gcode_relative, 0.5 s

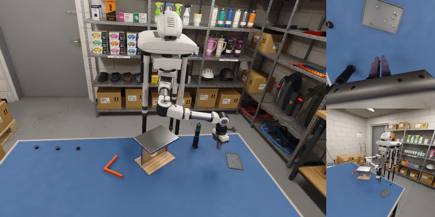R 681 316 884, 3 10 -99, 97 24 5, 6. Base. Camera 1573 -202 1700, -86 12 -50, 10 99 7

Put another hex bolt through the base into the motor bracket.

G91 G1 X-3.9 Y-105.2 Z42.7 A11.8 B-0.7 C-9.4 S0.0
